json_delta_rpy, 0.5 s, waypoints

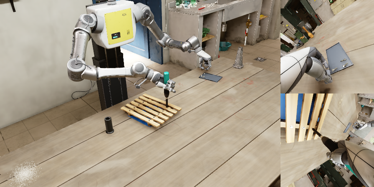R 729 -70 184, 95 17 -26, -28 83 -48, 0, tips 25 83 119, 25 78 90, 5 49 78, -12 46 76. L 470 511 38, 0 0 -100, -92 -38 0, 0, tips 18 -40 122, 19 -62 124, 7 -47 80, -11 -44 71. Base. Camera 1603 -912 876, -71 50 -50, 61 79 -7

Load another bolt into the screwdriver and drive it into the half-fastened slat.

{"right": {"position": {"x": 0.7, "y": -0.9, "z": -5.9}, "rotation": {"roll": -0.2, "pitch": 0.2, "yaw": 0.0}, "thumb": {"thumb_x": 2.9, "thumb_y": 12.7, "thumb_z": -10.5}, "index": {"index_x": 0.0, "index_y": -2.8, "index_z": -2.1}, "middle": {"middle_x": 0.4, "middle_y": 0.1, "middle_z": -3.8}, "ring": {"ring_x": 0.0, "ring_y": 0.8, "ring_z": -3.2}}, "left": {"position": {"x": 0.5, "y": -0.1, "z": -0.4}, "thumb": {"thumb_x": 0.0, "thumb_y": 0.2, "thumb_z": 0.1}, "index": {"index_x": 0.5, "index_y": 1.0, "index_z": -0.4}, "middle": {"middle_x": -0.2, "middle_y": -0.2, "middle_z": -0.2}, "ring": {"ring_x": 0.0, "ring_y": 0.0, "ring_z": 0.1}}, "base": {"forward": 0.0, "left": -0.1, "turn_left": 0.0}}
